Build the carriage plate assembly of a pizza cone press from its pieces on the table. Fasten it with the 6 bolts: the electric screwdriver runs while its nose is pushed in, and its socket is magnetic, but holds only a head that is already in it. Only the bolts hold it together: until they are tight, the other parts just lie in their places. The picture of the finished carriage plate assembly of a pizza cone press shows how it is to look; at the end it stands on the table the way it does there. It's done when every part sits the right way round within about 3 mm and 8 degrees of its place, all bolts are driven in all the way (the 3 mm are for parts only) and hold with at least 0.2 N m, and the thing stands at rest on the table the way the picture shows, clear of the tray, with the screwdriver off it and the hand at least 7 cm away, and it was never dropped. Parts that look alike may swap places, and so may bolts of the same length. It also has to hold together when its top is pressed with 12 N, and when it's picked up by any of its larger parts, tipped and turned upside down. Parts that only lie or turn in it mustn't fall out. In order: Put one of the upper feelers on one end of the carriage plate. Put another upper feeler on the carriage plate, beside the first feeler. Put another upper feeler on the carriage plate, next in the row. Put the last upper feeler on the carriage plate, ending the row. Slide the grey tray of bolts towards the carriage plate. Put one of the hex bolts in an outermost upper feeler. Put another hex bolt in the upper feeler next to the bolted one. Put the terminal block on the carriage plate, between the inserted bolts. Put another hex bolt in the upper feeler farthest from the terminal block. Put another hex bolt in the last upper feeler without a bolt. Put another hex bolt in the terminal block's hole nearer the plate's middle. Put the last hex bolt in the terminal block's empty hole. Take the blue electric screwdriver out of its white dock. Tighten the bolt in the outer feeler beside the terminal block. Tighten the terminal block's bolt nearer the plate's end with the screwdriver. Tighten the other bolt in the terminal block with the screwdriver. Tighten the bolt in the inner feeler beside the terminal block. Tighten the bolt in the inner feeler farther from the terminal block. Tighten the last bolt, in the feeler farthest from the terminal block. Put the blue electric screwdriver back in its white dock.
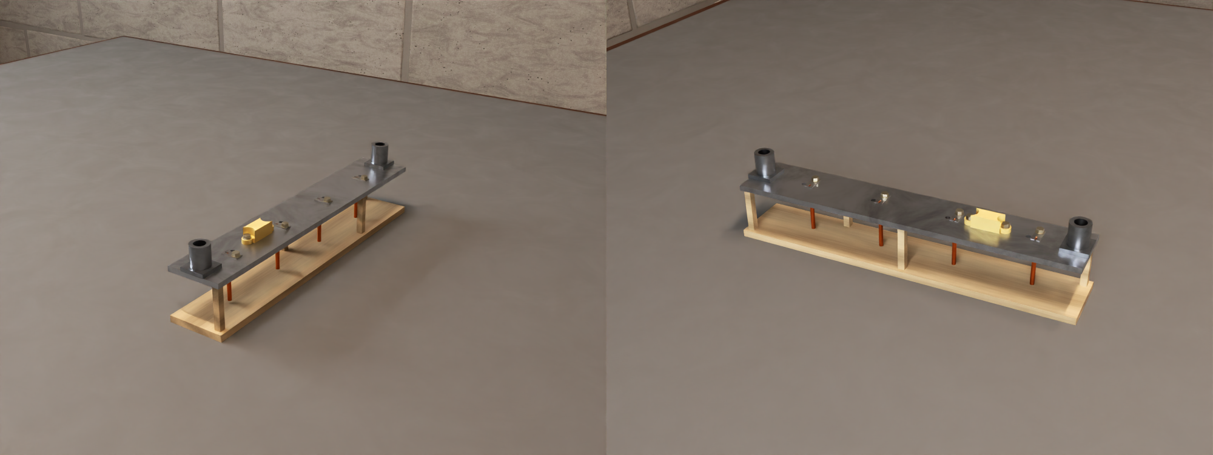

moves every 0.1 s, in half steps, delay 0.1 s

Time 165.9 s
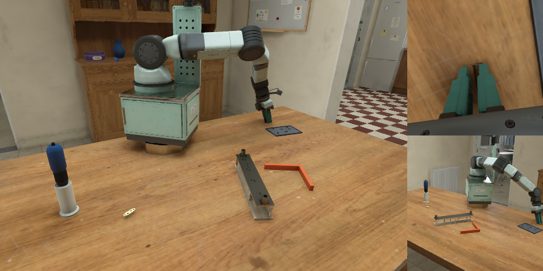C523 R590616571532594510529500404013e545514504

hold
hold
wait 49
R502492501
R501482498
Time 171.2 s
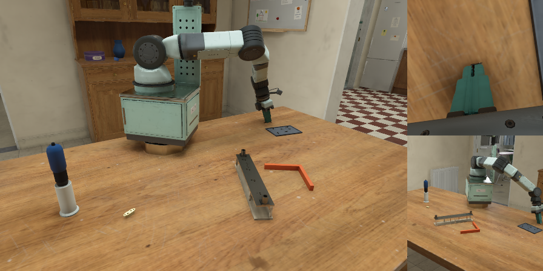C523 R590616571532594510529500404002e545514504

R501474487499506502500
R502472473499514506500
R504476454497524510500
R505480436495532513500
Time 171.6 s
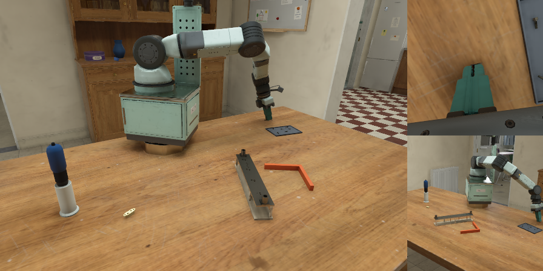C523 R591611567530595507522500402002e545509500

R503486426494538515500
R506486418493544512500e498490464
R504490417494546510500
R501494413492548509500
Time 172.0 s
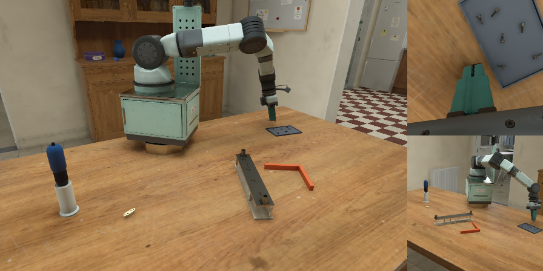C523 R592607548521598494489496401002e544506493

R499496417493548508500
R499496414493550505500
R498496418494550503500
R496498419493550500500
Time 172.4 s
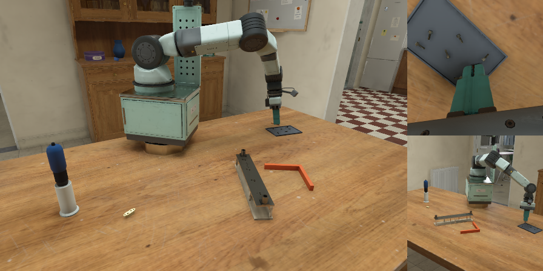C523 R591606533513598484458491409002e543503487

R496500422492550498500e495494469
R495502421493552496500
R494504423494550494500
R494502423494550494500
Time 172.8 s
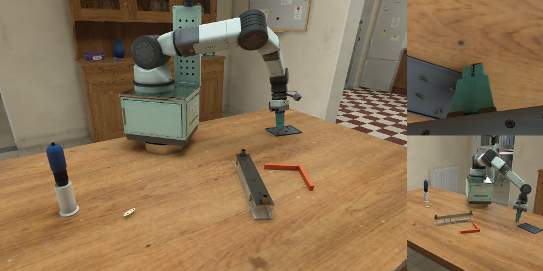C523 R590607516508597476428489432002e541501481

R490504421495550493500
R489506422494550490500
R490508430495546488500
R490510432495544488500
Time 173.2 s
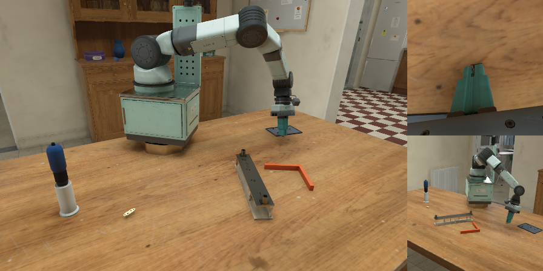C523 R588608500504595470408492463002e539499475

R490512441497536489500
R492514449496530491500e493504475
R495520460497520494500
R495524472498510496500
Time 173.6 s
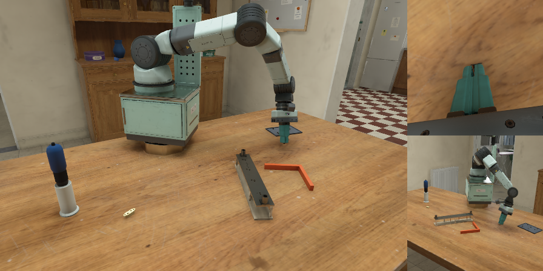C523 R586610488503594466401499488002e538500470

R497524485499504497500
R499518495
hold
R502502501
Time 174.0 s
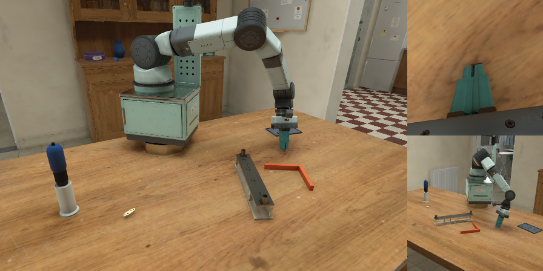C523 R586615485503594466400500491002e538502470

hold
hold
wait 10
R500502500
R500504500
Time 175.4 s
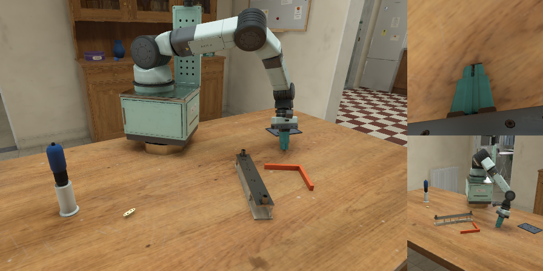C523 R586615485504594466400500490002e538502470

R500506500
R500506500
R500506500
R500506500
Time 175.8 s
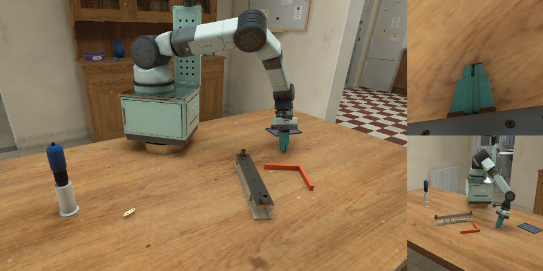C523 R586616485504594466400500490002e539503470

R500500500
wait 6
R500500500500500500514
R500500500500502500508
hold
hold
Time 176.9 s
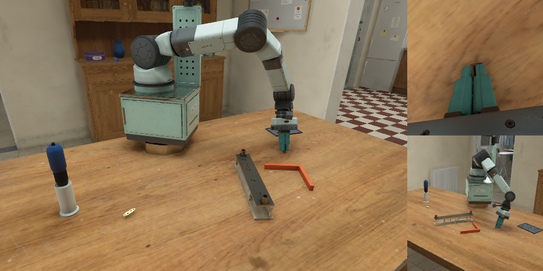C523 R586616485503594466400500491012e539503470

hold
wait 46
R500496500
R498490499502500501540
R499482497502500501540
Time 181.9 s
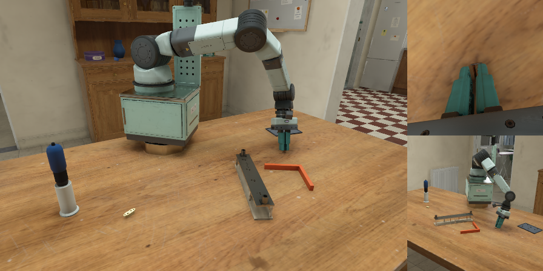C523 R586615485503594466400500491010e538502470

R499476497506500501540
R499476495518498501535
R499476490529498503500
R498482487535500504500
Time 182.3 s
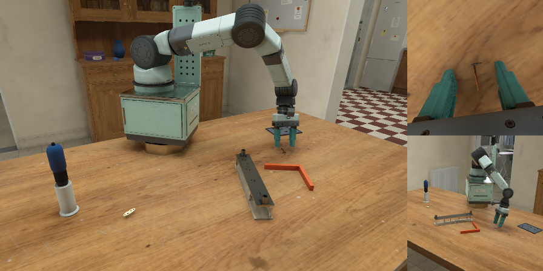C523 R586610483502598481400500490058e534499462

R498490487535500504500
R497500489529500503500
R498506492521500503500
R500508496
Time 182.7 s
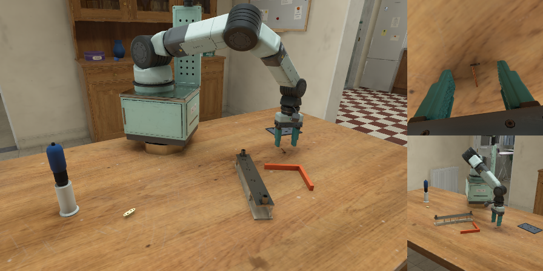C523 R585609481500600498400500490058e529502450

R501508498504500500500
R500506500
hold
hold
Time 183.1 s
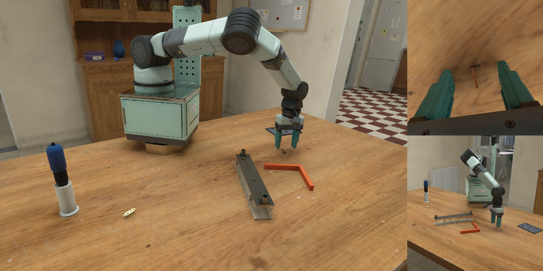C523 R585611481500600500400500490058e528503449

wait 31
R500502500500500500465
R500506500
R502508501
R500510500
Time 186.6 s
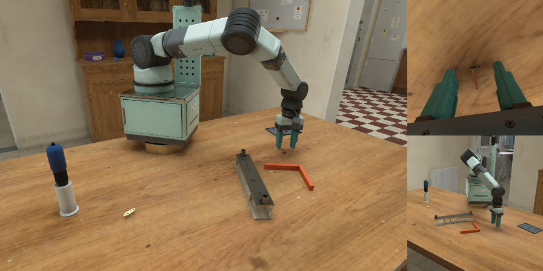C523 R585611481500600500400500491034e529504449

R500510500
R499512502
R499510502
R500510500
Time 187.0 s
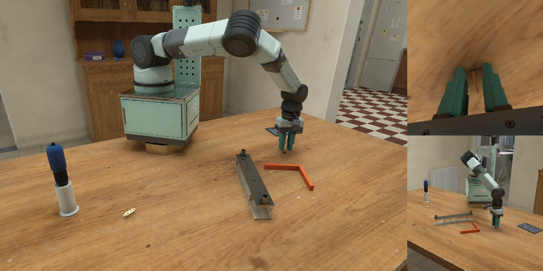C523 R585614481500600500400500491023e529505449

R500510500
R500510500
R500508500
R502508501
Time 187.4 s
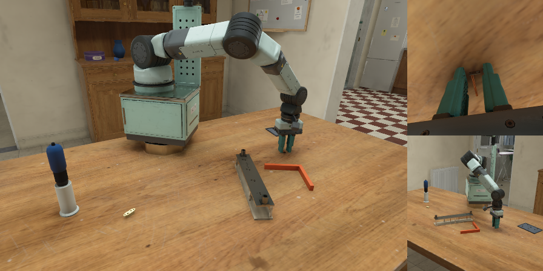C523 R585616481500600500400500491023e530506450

R502508501
R500508500
R498506499
R500504500
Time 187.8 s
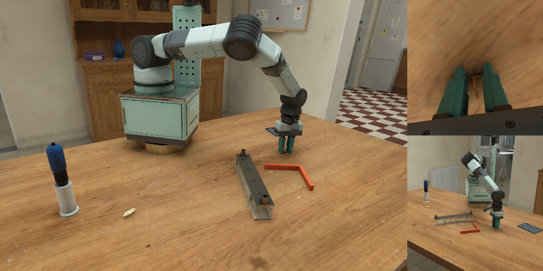C523 R585617481500600500400500490023e530508450

R500504500
R500506500
R500500500
hold
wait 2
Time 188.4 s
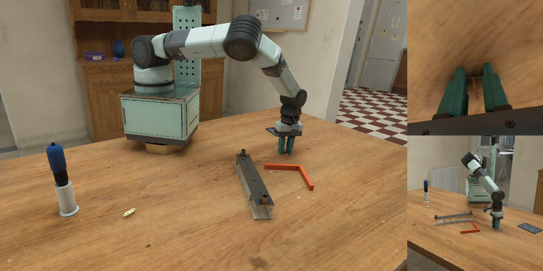C523 R585618481500600500400500490023e530508450

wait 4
R500502500500500500477
hold
hold
hold
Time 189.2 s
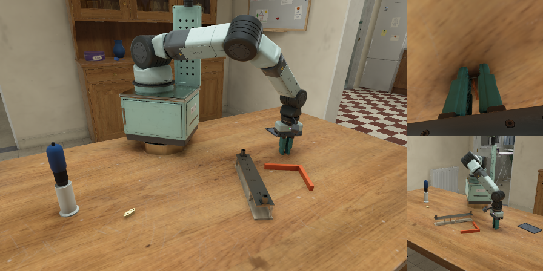C523 R585618481500600500400500490014e530508450

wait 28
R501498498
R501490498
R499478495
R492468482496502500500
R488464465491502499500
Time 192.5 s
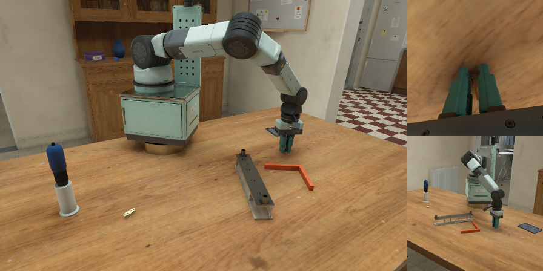C523 R585613479500600499400500491014e529504449

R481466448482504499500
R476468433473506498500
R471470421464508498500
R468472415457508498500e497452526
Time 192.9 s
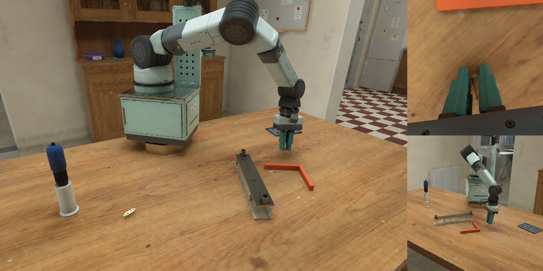C523 R579606463501597477400500496014e526493451

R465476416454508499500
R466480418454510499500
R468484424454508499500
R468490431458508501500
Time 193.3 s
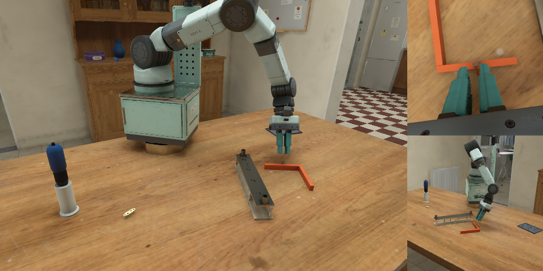C523 R573602449500587450400500501006e527487457

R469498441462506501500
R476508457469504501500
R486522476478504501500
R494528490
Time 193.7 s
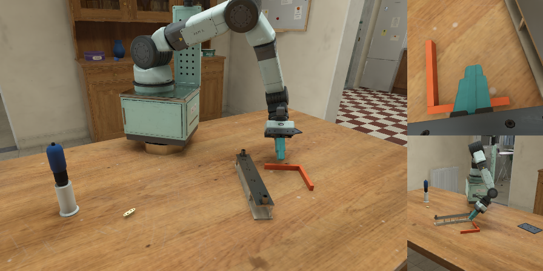C523 R567604439497573432400500505000e532491462

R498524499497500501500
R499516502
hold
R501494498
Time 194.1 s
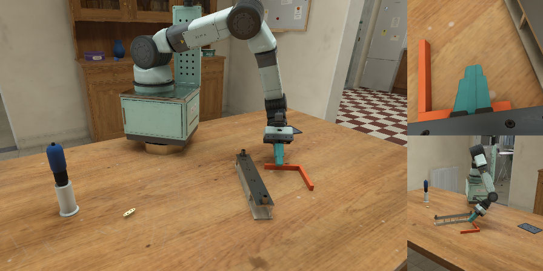C523 R567608439496573431400500505000e533494462

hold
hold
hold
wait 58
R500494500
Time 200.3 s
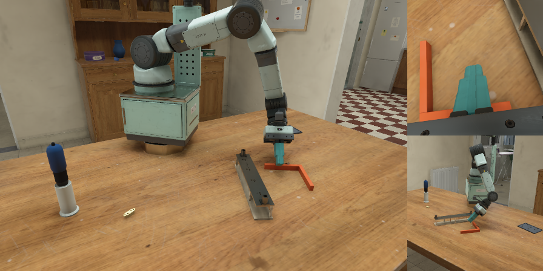C523 R567606438496573431400500505000e533493462

R500484500500500500540
R496472500503502499540
R492462498507502500540
R484454496514504499540
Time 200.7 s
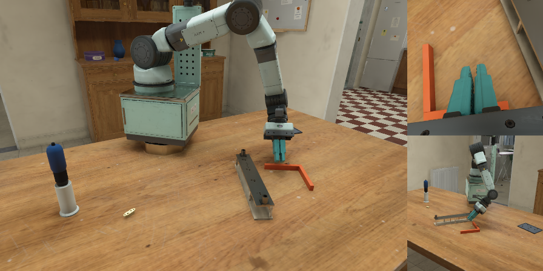C523 R567601438496574433400500506022e530488461

R474452497523508500540
R463450493534514497540
R454456492540516495539
R447462493545516494500
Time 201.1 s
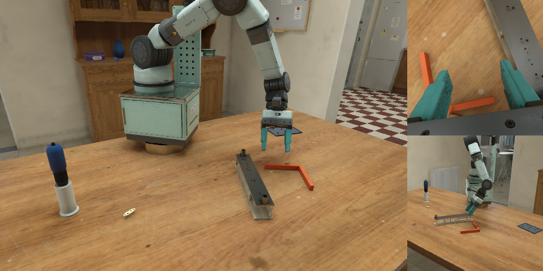C523 R559591437493587452401500514079e517474452

R443468491548518493500
R446474490544518491500
R449482492541516489500
R451488493538516490500
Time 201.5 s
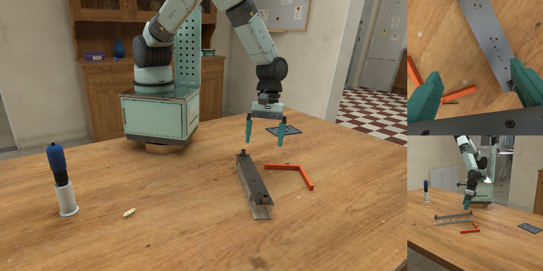C523 R548585435496598482404501527090e496467440

R456494493530514492500
R465502494522512494500
R472510496514508496500
R483516497506506497500
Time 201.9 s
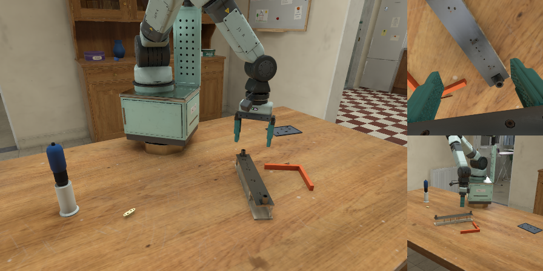C523 R540585434500600499406500535090e484467432

R494516499
R498510499
R500504500
hold
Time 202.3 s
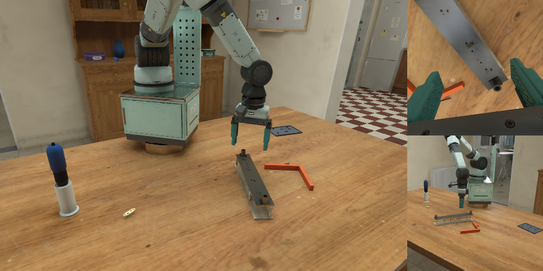C523 R539588434501600500407501536090e484468431

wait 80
R500496500
R500488500
R505482503502494501500
R518482505500484500500
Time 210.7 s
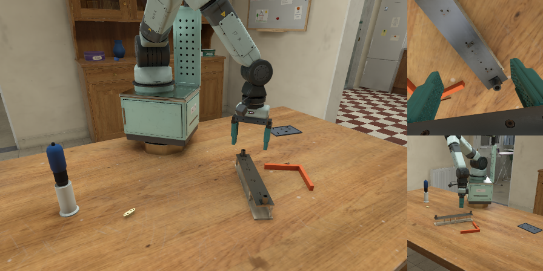C523 R539586434501600500407501536090e483467432

R532486509500472500460
R544494516499462502460
R553502521499456502460e529532489
R561508523500450500473
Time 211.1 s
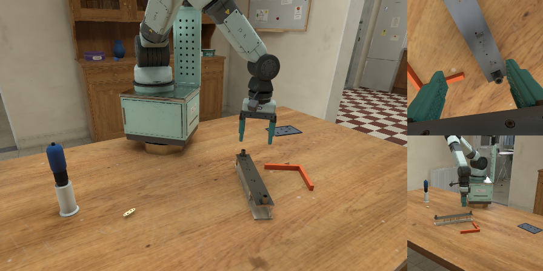C523 R547584437500600500401500514064e487471430

R562514521500446500500
R562518524500444500500
R562522524500444500500
R564526525500446500500
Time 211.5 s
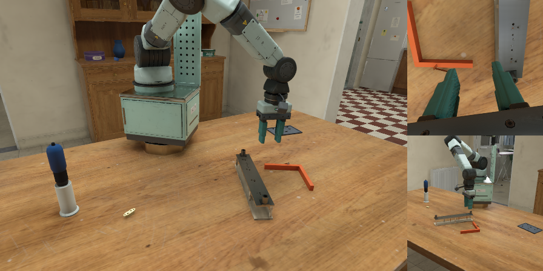C523 R560587442500600500403500474044e497481429

R560532525500448500500
R558538524499450497500
R551540520499456497500
R540542518500464500500
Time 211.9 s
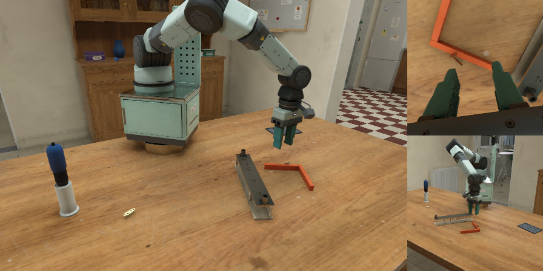C523 R573594447500600500420500440044e507492430

R530544515500472500500
R522544510498482499500
R513538505498490499500
R505530503
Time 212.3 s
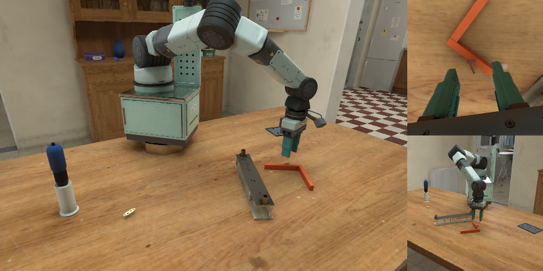C523 R578603450499600500432499426044e513501432

R503520499501498498500
hold
hold
hold
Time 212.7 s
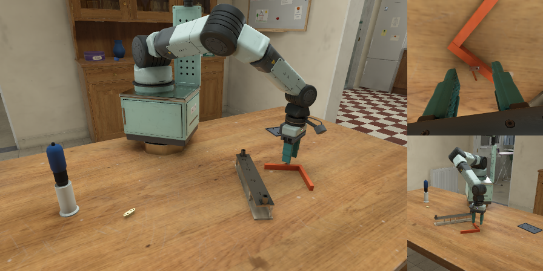C523 R579607450500600500434500425044e514502432

hold
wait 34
R500502500499502502478
R500506500495502504500
R502508501494502506500
